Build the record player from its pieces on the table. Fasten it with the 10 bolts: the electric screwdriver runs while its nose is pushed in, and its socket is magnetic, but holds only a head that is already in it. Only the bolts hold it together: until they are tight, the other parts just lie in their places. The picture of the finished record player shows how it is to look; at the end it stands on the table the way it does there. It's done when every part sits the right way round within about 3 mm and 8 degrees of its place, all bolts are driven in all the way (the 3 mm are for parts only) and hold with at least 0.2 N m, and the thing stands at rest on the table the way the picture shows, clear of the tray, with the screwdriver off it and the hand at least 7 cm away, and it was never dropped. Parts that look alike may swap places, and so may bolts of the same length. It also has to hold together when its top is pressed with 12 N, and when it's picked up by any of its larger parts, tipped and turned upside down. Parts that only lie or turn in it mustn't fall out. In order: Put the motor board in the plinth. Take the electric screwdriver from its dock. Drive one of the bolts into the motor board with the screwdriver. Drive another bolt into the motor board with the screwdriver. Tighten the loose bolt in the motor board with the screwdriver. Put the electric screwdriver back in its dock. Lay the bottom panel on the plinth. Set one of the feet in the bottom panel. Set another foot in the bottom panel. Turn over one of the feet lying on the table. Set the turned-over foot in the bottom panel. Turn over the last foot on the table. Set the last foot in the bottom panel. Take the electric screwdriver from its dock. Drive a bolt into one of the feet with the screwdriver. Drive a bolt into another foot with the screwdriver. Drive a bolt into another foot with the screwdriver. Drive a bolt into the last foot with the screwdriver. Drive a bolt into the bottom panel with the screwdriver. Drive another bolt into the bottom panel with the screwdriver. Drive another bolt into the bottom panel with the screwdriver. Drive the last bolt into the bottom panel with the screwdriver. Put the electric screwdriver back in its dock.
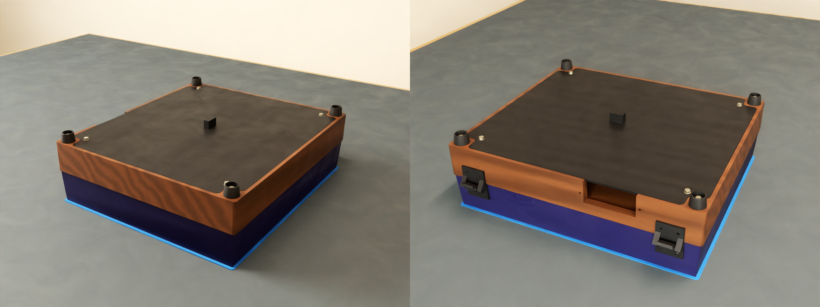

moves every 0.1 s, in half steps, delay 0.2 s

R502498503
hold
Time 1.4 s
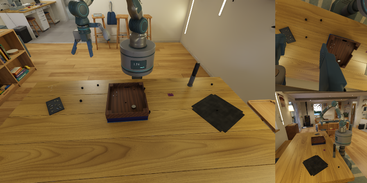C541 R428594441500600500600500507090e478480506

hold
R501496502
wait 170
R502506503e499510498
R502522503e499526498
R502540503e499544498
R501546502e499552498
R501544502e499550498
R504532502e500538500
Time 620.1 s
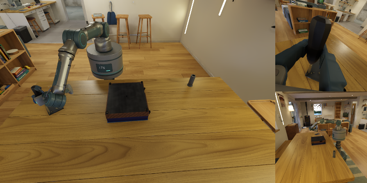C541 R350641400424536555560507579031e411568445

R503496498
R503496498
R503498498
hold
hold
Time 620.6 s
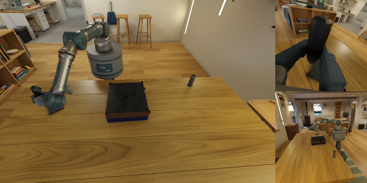C541 R350641399424535555561507579031e411570445

hold
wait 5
R502496503
R502494503
R502490503
R501486504
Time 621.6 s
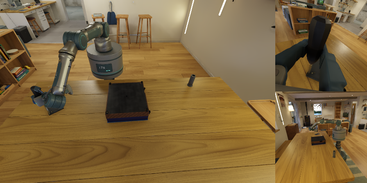C541 R350641399424535555560507579031e411570445

R503484510499504498500
R503486518498508494500
R502486529499516488500
R501484537497522482500
R498484544496526478500
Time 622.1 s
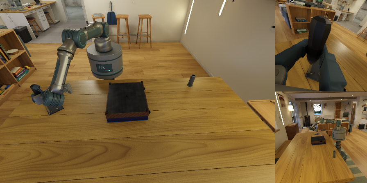C541 R350639401427537557563506577031e410567445

R498484547496530475500
R497486545496532475500
R496490541496532475500
R498494540493530475500
R499496541493530475500
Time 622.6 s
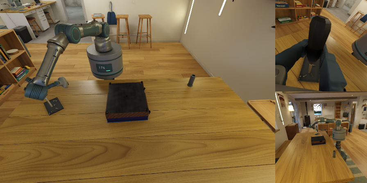C541 R349636412455553572582492557031e400560449

R499498538492530476500
R498502537492530476500
R497506532491530474500
R497508530491530474500
R498512527491528474500
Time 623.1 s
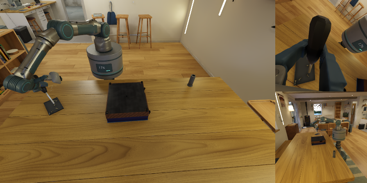C541 R348637421488564576590475535031e388557453

R498514524489528476500
R499518521487528477500
R499520518487530477500
R501524514486530475500
R500526510486528475500
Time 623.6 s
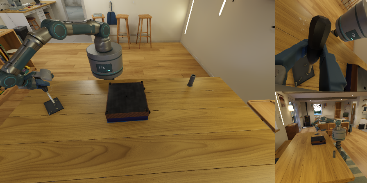C541 R347642426519570569589459517031e378558458

R499528506485528477500
R501530504483528478500
R501532502483528478500
R500534497481528479500
R501536492483526481500
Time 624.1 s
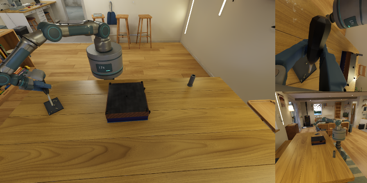C541 R347651428552570549580439501031e364565465

R501536489484524482500
R501530489487518487500
R501524492491512492500
R502512496
R504504499
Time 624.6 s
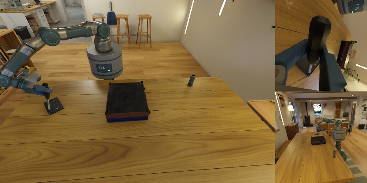C541 R346660425569566531570429495031e358572469

hold
hold
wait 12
R501496502
R502496496
R504496492
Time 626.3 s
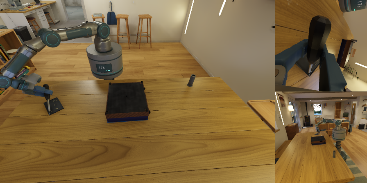C541 R347661424570565529569428495031e357575469

R506496491
R506496491501500502500
R504494492
R506496495
R506496495
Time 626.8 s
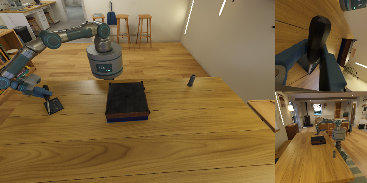C541 R347661422570565530569428495031e358577468

R506496498
hold
hold
hold
hold
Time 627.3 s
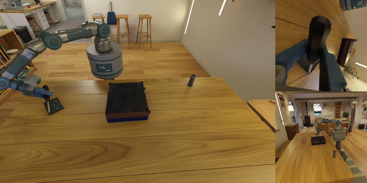C541 R348661421570565530569428495031e359578467

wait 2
R501500502494496512500
R500504503488490524500
R500506503486486534500
R498506501484484535500
R496506501484482535500
R494504502484482535500
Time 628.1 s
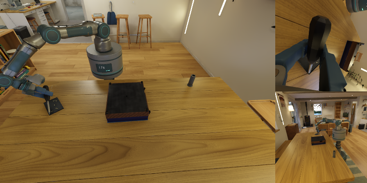C541 R348663421556578528580440506031e363561467

R494504499485482537500
R494504499487484535500
R494504499486484534500
R493504500486482534500
R493502498486482534500
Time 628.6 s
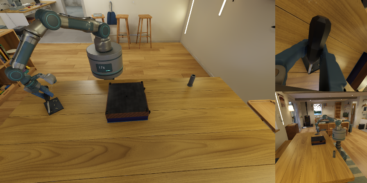C541 R346665421526594523592469525031e372542468

R493502498487482535500
R492502496486482534500
R492500496486482534500
R492500496486482534500
R492498496487482535500
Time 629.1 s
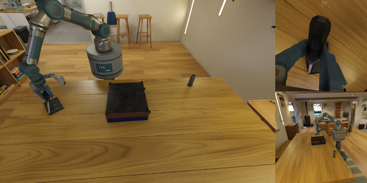C541 R344667421495599510591501540031e380531469

R492498496487482535500
R494498495486484534500
R498498497490488523500
hold
hold
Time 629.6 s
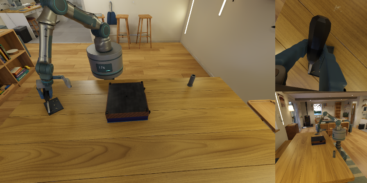C541 R341668420468595496581530550031e386527469

hold
hold
R504496499
R503496498
R502494496
R503494498
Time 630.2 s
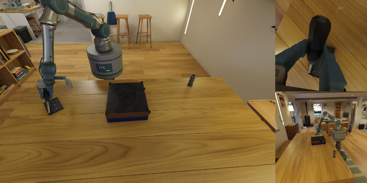C541 R341668420464593494579534551031e387527469

R503494498
R504492499
R501490502
R499488506
R499486508
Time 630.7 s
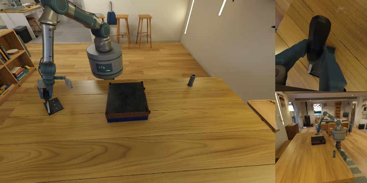C541 R341667419464593494579534551031e387526469

R504486515498500501500
R509486518
R516488521
R518492524
R519492521
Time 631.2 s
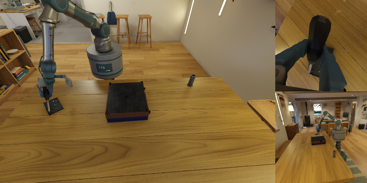C541 R341665422464593494579534551031e388523471

R513492517
hold
R504496505
hold
hold
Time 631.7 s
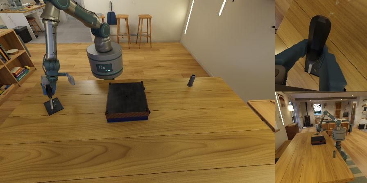C541 R344664426464593494579534552031e389521472

R502494503
hold
hold
hold
hold
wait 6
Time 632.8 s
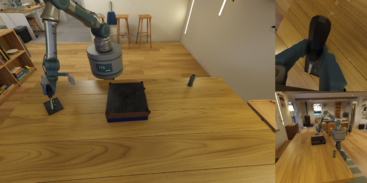C541 R344664426464593494579534551031e389521472

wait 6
R504490502
R508482504501498502500
R518468507502492503500
R530454510506484505500
R547442512512478509500
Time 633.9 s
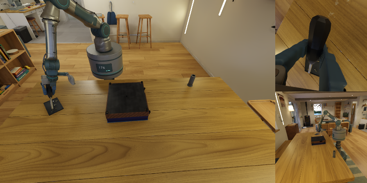C541 R345663426463593494578534552031e390519473

R563440513514474512500
R573440512517470515500
R578440513517468515500
R583440510517468515500
R587442509515468516500
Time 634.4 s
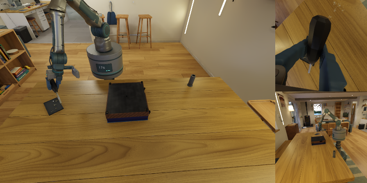C541 R359649428456590495560534572031e405508478

R590444506515468519500
R593446507515468519500
R595448505513468517500
R597448509512470519500
R599448510510470520500
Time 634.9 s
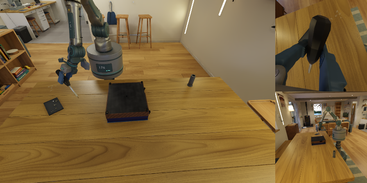C541 R382635430444583492532530590031e423500485

R600450509510470520500
R600452509510470520500
R603458509507470520500
R606462510506470521500
R607464511505470519500
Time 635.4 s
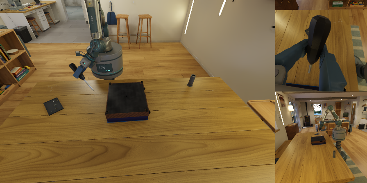C541 R407623432434573482501524597031e439496494

R610468512505472519500
R610472512503472520500
R611476510501472522500
R611476510500474520500
R609476515501474517500
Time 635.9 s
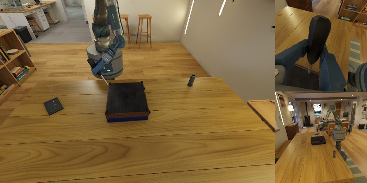C541 R435615434428561467471518594031e456496500

R609476520499474518500
R608478523499474518500
R612480525496476518500
R613484529496476518500
R613488532496476518500
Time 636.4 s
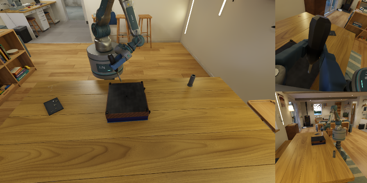C541 R463610439428548450448511585031e472500507

R611492533495476516500
R610496529493476518500
R599500527494478515500
R579506525494482512500
R552508518496488508500
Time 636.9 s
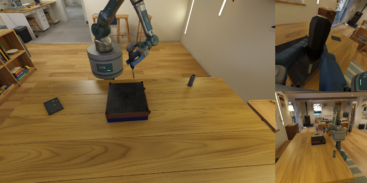C541 R492608446434534433430504572031e488509515

R526510511
R508508504
R501502502
R498498501499498498500
hold
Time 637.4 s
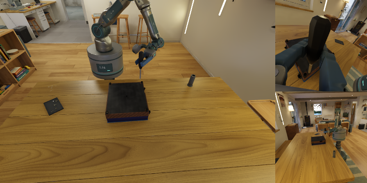C541 R502611449437529428425502567031e494513517

hold
hold
hold
hold
hold
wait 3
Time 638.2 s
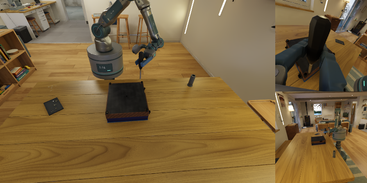C541 R502611449437529428425502566031e494513517

hold
hold
hold
hold
hold
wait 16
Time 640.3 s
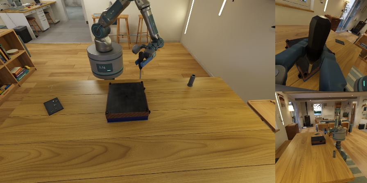C541 R502611449437529428425502566031e494513517

hold
hold
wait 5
R501496502
R506498498
R512502496
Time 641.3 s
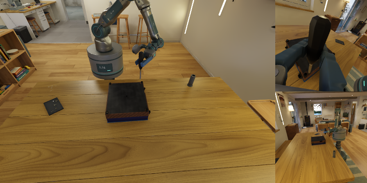C541 R503611449437529428425502566031e494513517

R514508495
R512508496
R506506498
R500502500
hold
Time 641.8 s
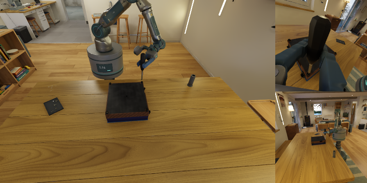C541 R506613448437529428425502566031e496516516

hold
hold
hold
hold
R497498502
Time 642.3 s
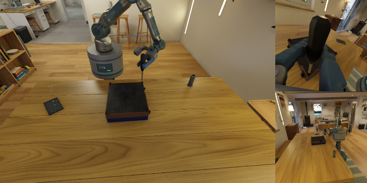C541 R506614448437529428425502566031e497516516

hold
R497500502
hold
R500500503
R500500503
R497500502
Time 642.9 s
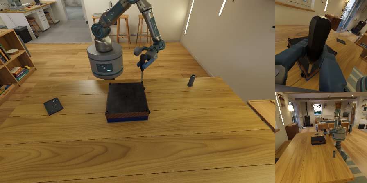C541 R506614448437529428425502566031e497517515

R497500502
R497500502
hold
R498498501
R497500502
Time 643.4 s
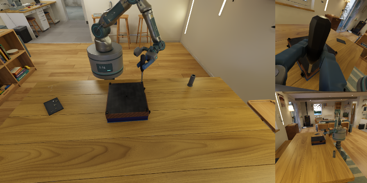C541 R506615448437529428425502566031e497517515

R496500501
R497500502
R497500502
hold
R497500502
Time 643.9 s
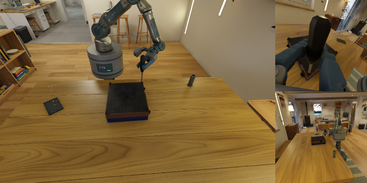C541 R505616448437529428425502566031e498518515

R497500502
R497500502
R498500501
R498496501
hold
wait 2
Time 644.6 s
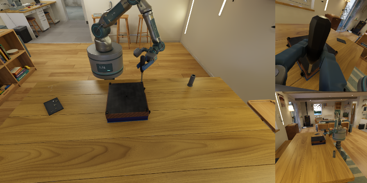C541 R505617448437529428425502566031e498518515

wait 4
R497496502
hold
R497498500
hold
R500498500
hold
R501498502
R501498504
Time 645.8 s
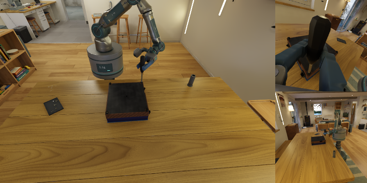C541 R505617447437530428425502566031e498518515

hold
R499496506
R498498504
R496498505
R495498504
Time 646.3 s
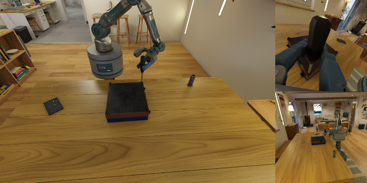C541 R506617448437529428425502566031e499519515

hold
R496496501
hold
R497496500
hold
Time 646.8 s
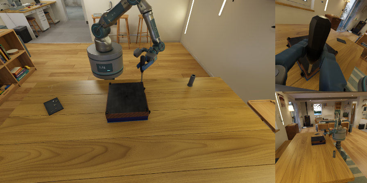C541 R505617448437529428425503566031e498519515

R498496501
R500496503
hold
hold
hold
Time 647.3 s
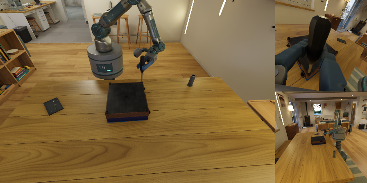C541 R505617448437529428425502566031e498519515

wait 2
R498498504
R498502504
R498506504
R500508503
R498508501
R498506501
hold
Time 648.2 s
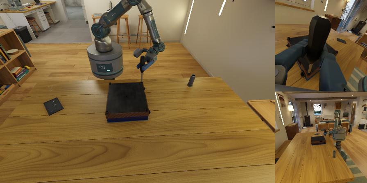C541 R505618448437529428425503566031e499520515

R498504501
hold
hold
hold
hold
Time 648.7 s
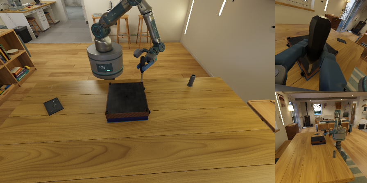C541 R505618448437529428425502566031e499520514

hold
hold
hold
hold
hold
